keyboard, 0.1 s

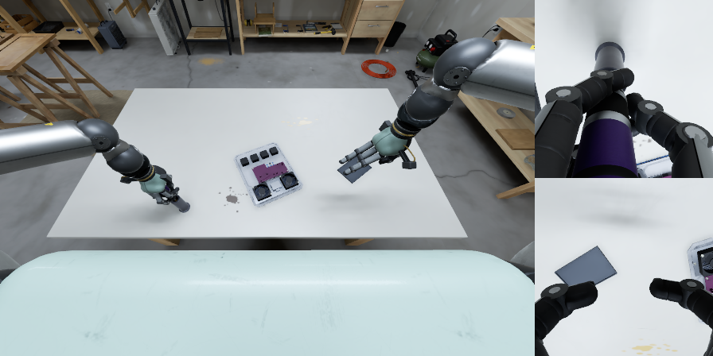R 341 481 327, 0 100 -1, -99 0 -17, 40, tips 0 -30 129, 23 103 129, 0 28 131, -23 96 135. L -366 610 290, 1 100 7, 0 -7 100, 24, tips 0 8 144, 23 -1 147, 0 -33 146, -23 10 140. Base. Head 0 60. Camera 749, 0 87 50, 100 0 0

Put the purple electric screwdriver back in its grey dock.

L> d1 f4 x15
